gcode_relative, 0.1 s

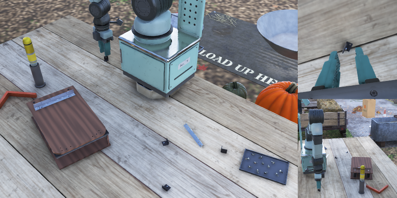R 19 -317 53, 0 0 -100, 14 99 0, 30. Camera 835 708 871, -56 -51 -66, -67 75 -1

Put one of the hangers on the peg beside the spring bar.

G91 G1 X0.2 Y-0.1 Z-0.3 A0.1 B-0.1 C8.2 S30.0
